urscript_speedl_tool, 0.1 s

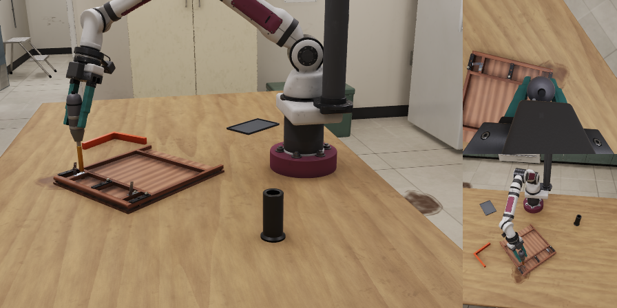R -377 341 1246, -22 92 -34, -85 -1 53, 36. Camera 1254, -1 33 95, 100 2 0

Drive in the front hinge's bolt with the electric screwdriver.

speedl(in_tool([-0.010, 0.003, -0.002, 0.00, 0.00, 0.00]), a=5)
rq_move(255)
